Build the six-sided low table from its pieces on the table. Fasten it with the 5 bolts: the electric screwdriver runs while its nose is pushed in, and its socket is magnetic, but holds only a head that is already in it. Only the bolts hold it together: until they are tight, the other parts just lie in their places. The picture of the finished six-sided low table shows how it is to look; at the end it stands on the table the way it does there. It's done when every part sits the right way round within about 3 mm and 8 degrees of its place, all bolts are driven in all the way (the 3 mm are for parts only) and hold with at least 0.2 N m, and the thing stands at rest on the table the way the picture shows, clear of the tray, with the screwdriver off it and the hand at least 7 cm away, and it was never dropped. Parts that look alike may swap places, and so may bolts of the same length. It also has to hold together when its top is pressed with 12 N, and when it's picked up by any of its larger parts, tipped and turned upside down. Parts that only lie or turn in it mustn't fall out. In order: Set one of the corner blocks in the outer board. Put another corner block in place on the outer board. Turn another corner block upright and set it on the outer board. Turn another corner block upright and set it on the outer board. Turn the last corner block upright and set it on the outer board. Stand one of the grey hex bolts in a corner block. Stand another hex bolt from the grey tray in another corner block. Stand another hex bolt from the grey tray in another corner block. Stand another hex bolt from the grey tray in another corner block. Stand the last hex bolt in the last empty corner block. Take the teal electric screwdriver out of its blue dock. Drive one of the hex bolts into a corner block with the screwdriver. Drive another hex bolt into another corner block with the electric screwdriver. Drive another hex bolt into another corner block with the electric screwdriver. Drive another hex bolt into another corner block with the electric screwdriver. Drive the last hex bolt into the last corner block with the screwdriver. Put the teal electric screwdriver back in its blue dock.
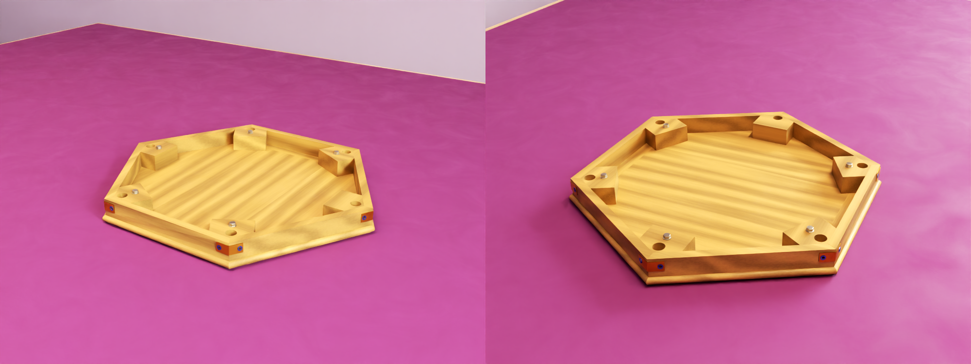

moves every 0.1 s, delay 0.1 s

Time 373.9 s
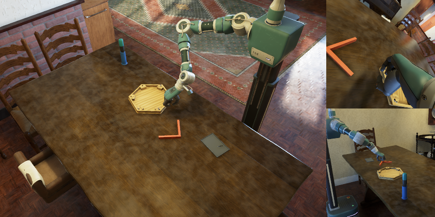C546 R509790531501600500404501473006t517532606i518562608m507544574r490540566l478540559e537703613

B460540500
B461539500
B467533500
B477523500
B489512500
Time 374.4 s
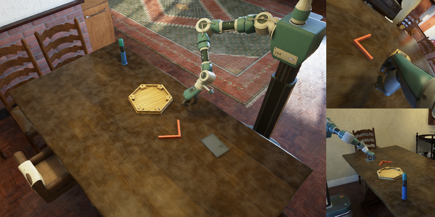C546 R537790530500600500404500473006t517532606i518562608m507544574r490540566l478540559e563703611

hold
hold
hold
hold
hold
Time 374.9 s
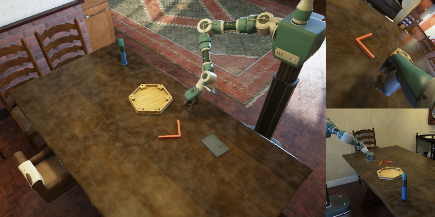C546 R536790530500600500404500473006t517532606i518562608m507544574r490540566l478540559e563703611

hold
hold
hold
hold
hold
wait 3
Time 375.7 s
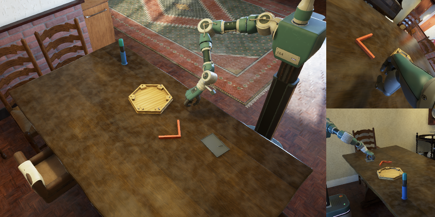C546 R537790530500600500404500473006t517532606i518562608m507544574r490540566l478540559e564703611

hold
R500499492500502500500
R499498480499505500500i500499500
R498497467499509500500
R497496458499512500500
R501496453499513500500t500501500
